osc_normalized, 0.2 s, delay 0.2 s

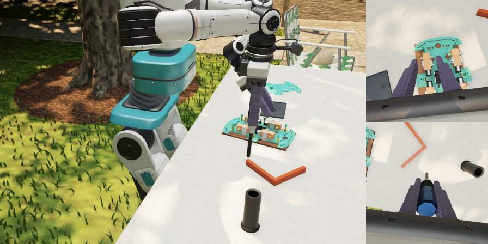R 400 -332 223, -1 0 -100, 0 -100 0, 28. L 436 6 88, 59 -16 -79, -25 -97 0, 41. Base. Camera 451 -1186 658, -25 85 -47, 96 27 -1

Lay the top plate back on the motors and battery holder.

[0.000, 0.000, 0.000, 0.000, 0.000, 0.000, 0.72, 0.000, 0.000, 0.000, -0.001, 0.004, -0.002, 0.35, 0.000, 0.000, 0.000]
